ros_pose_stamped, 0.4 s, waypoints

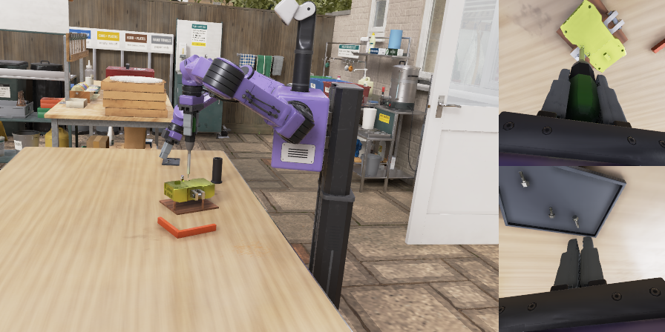R 618 -382 797, 33 24 -91, -58 81 0, 6. L 412 98 1017, 0 0 -100, 26 97 0, 32. Base. Camera 132 1656 1320, 4 -97 -25, -100 -6 7
right_pose: {position: {x: 0.6177, y: -0.3818, z: 0.7973}, orientation: {x: -0.299, y: 0.931, z: 0.065, w: 0.197}}
right_gripper: {position: 0.0064}
left_pose: {position: {x: 0.4122, y: 0.0985, z: 1.0166}, orientation: {x: 0.131, y: 0.991, z: 0.000, w: 0.002}}
left_gripper: {position: 0.0322}
base: {forward: 0.0000, left: 0.0000, turn_left: 0.000}

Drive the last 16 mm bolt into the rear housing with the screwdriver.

right_pose: {position: {x: 0.6138, y: -0.3856, z: 0.7954}, orientation: {x: -0.299, y: 0.931, z: 0.065, w: 0.197}}
right_gripper: {position: 0.0082}
left_pose: {position: {x: 0.4120, y: 0.0986, z: 1.0179}, orientation: {x: 0.131, y: 0.991, z: 0.000, w: 0.002}}
left_gripper: {position: 0.0261}
